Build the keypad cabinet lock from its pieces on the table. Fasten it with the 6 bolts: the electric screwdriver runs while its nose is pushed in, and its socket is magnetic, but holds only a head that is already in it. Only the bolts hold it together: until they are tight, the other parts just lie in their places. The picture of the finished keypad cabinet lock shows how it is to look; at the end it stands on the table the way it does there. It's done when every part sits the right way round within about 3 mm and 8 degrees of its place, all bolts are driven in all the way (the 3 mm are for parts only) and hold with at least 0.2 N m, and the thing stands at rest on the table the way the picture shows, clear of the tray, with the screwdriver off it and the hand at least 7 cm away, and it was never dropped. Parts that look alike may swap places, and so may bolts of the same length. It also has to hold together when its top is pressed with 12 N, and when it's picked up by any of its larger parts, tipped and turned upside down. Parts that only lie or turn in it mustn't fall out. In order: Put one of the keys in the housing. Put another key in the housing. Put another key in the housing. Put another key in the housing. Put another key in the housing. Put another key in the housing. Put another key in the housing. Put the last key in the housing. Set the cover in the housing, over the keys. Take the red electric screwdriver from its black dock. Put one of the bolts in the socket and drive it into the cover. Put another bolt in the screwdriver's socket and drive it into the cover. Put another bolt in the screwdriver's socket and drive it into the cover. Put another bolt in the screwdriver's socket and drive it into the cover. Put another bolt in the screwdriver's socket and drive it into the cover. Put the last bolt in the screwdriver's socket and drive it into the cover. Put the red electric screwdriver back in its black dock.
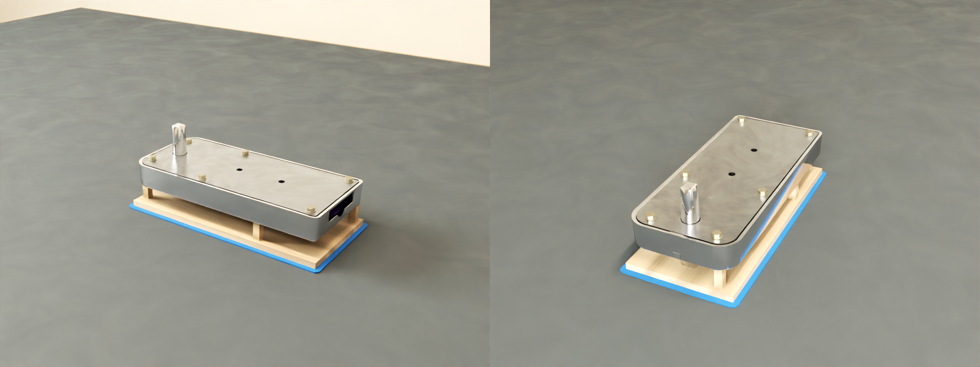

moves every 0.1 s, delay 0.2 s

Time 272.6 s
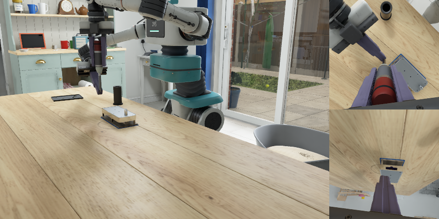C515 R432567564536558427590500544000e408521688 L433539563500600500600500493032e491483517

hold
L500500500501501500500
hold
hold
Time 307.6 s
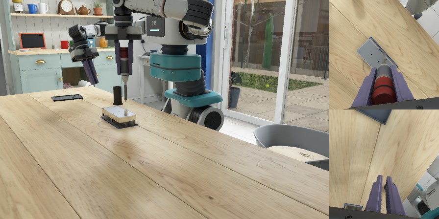C515 R411568621529594483571491570009e408501706 L464546537500600500600500500032e529491500

R460506521513503513500 L500510499
R459507518513503512500 L500505500
R458508516513503512500
R457508514513502513500
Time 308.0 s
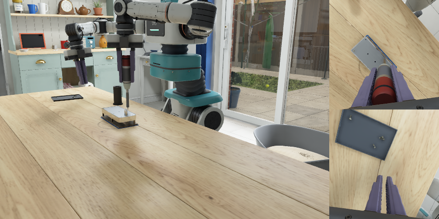C515 R394570632510599501576492565009e407498702 L465552536500600500600500500032e530493499

R457508512512502513500
R457510509512503513500
R458512507513503513500
R461514505512503513500
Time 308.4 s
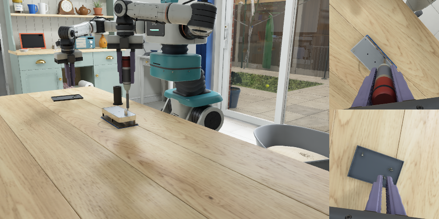C515 R374574638492598520580494560009e406498692 L465552536500600500600500500032e530493499

R465517503511502513500
R475519502509501510500
R488518501505501506500
R496512500502500503500
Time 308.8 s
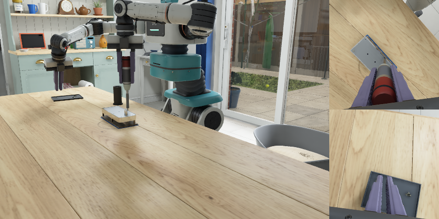C515 R358581640476590537583499556009e405502679 L465552536500600500600500500032e530493499

hold
hold
hold
hold
